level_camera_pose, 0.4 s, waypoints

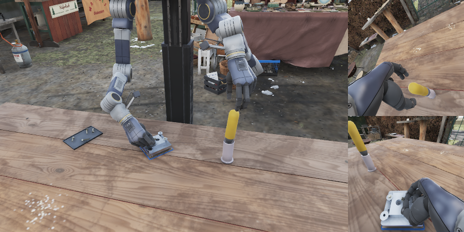R -107 625 791, 60 78 16, 26 0 -97, 0, tips 18 42 106, 20 52 107, 7 45 63, -10 43 56, -22 42 51. L 187 403 715, -4 100 3, -26 -4 97, 60, tips 15 -10 125, 24 -84 125, 7 -84 125, -10 -40 66, -21 -39 60. Base. Camera 662, -2 54 84, 100 4 0
R473656448560578516526500403000t500500500i500500500m500500500r500500500l500500500 L547601429496600503474496597060t500500500i500500500m500500500r500500500l500500500 B500500500

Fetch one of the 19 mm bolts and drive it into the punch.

R474655448t501506496i500496498 L547601429496600503474496597059
